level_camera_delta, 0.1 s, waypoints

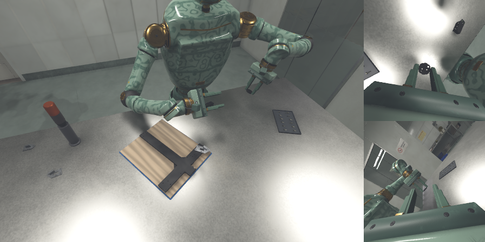R 154 490 573, 95 2 31, 22 64 -73, 42. L 340 556 726, -29 96 -4, -66 -17 73, 29. Base. Camera 643, 0 73 68, 100 0 0

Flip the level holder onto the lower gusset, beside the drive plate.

R500500500501500499500 L479484476504463529471 B500500500
